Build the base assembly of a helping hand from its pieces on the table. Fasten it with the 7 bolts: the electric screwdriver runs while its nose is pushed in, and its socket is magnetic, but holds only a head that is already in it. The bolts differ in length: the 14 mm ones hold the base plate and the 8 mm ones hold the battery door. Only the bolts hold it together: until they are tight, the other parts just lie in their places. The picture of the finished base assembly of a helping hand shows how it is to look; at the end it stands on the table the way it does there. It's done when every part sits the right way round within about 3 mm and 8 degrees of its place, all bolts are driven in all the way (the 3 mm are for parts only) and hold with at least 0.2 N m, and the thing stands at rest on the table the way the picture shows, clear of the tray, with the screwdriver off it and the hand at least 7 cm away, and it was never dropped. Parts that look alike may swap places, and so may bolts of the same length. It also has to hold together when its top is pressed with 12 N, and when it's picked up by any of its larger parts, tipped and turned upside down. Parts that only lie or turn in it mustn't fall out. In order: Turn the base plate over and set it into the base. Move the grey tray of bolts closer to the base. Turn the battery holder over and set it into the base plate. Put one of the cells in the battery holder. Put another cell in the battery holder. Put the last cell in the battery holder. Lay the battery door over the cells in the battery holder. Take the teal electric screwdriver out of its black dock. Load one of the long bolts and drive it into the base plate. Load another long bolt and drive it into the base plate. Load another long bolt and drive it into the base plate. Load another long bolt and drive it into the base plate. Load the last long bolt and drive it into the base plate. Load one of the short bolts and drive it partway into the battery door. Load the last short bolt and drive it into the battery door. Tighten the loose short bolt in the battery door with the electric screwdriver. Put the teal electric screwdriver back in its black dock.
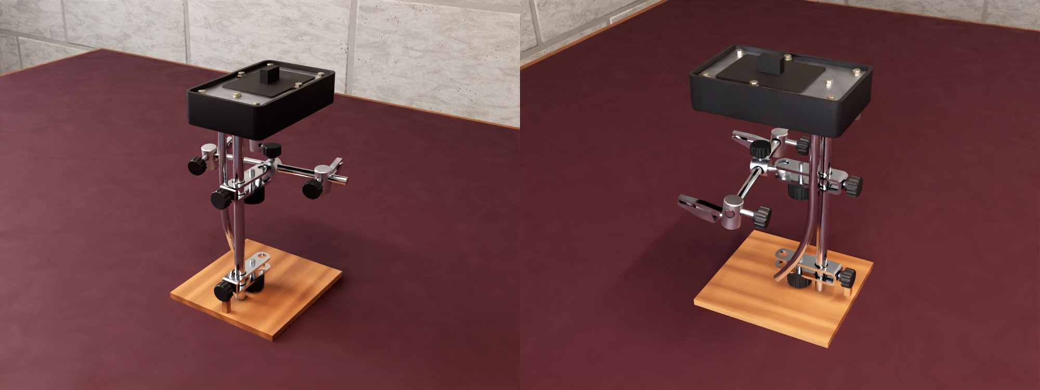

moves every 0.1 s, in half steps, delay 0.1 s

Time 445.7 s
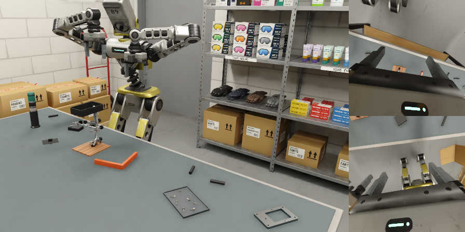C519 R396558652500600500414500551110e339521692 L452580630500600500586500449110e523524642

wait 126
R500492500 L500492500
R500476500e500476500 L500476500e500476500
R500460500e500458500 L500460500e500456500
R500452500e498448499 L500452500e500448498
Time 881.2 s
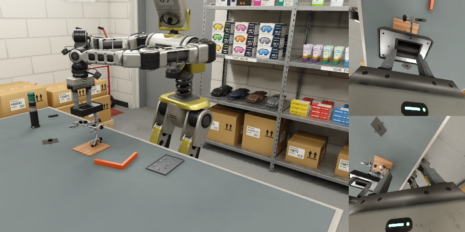C519 R391581607500600500494500600084e386545677 L403597557500600500444500417054e475543549

hold
hold
hold
hold
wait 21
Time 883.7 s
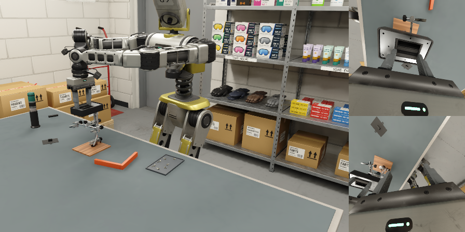C519 R391582607500600500494500600084e386545677 L403597557500600500444500417054e475543549

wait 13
L499500498500500500514
L499500498500500500508
hold
L501498502
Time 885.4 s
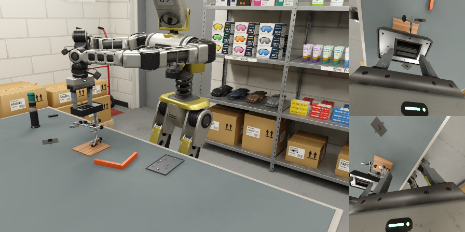C519 R391582607500600500494500600084e386545677 L403597556500600500444500417067e475543549

L501494502
L500482500
L500474500
L500474500
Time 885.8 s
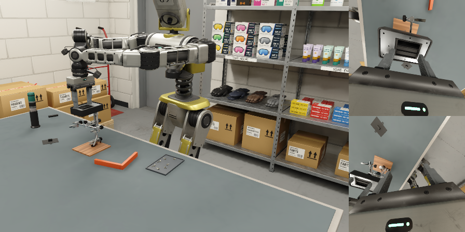C519 R391582607500600500494500600084e386545677 L403595556500600500444500417062e475542549

L500478500
L500486500
hold
hold
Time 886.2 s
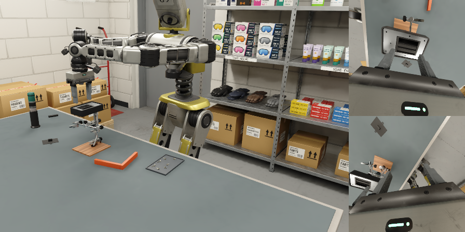C519 R391582607500600500494500600084e386545677 L403590556500600500444500417062e475540549

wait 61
L502496499
L507492496500502500500
L518486490500506500500
L530484483500512500500
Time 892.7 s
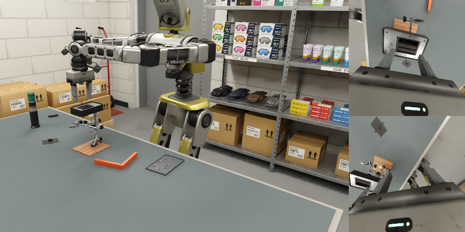C519 R391582607500600500494500600084e386545677 L404590556500600500444500417062e475540549

L545484476500518500500
L555486469500522500500
L565486464502524499500
L568488461502526499500
